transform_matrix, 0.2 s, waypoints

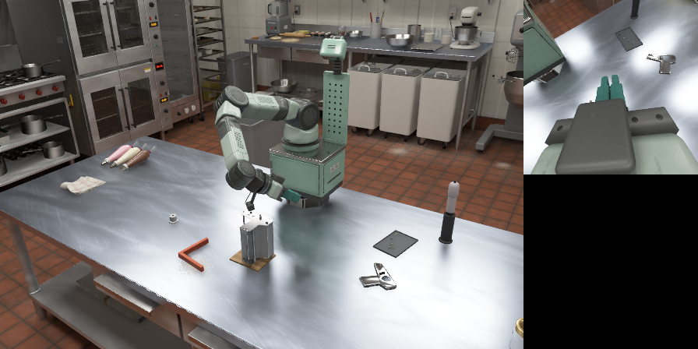R 394 188 237, -72 43 -55, 48 87 5, 6. Camera 1507 891 947, -72 -54 -43, -59 81 -4
matrix: -0.503 0.482 -0.717 0.394 0.233 0.875 0.425 0.188 0.832 0.047 -0.552 0.237; gripper: 0.006

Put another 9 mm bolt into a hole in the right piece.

matrix: -0.414 0.602 -0.683 0.422 0.256 0.796 0.548 0.161 0.874 0.052 -0.483 0.241; gripper: 0.000
